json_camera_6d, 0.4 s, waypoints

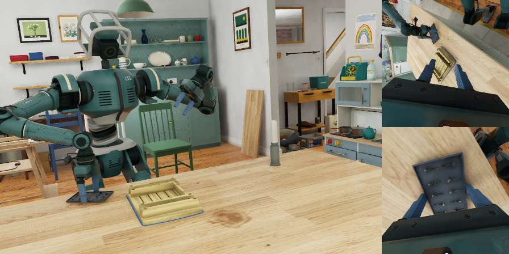R -379 254 1279, 8 98 16, 14 -17 98, 96. L -44 -80 1476, -50 81 -30, 62 58 53, 48. Base. Camera 447, -8 -98 -16
{"right": {"position": [-0.379, 0.254, 1.279], "rotation": [-0.987, 0.054, 0.151, 0.140, -0.167, 0.976], "gripper": 0.096}, "left": {"position": [-0.044, -0.080, 1.476], "rotation": [-0.602, -0.080, 0.795, 0.621, 0.579, 0.528], "gripper": 0.048}, "base": [0.000, 0.000, 0.000]}

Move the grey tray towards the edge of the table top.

{"right": {"position": [-0.378, 0.255, 1.279], "rotation": [-0.987, 0.054, 0.151, 0.140, -0.166, 0.976], "gripper": 0.080}, "left": {"position": [-0.044, -0.080, 1.476], "rotation": [-0.601, -0.080, 0.795, 0.621, 0.579, 0.528], "gripper": 0.048}, "base": [0.000, 0.000, 0.000]}
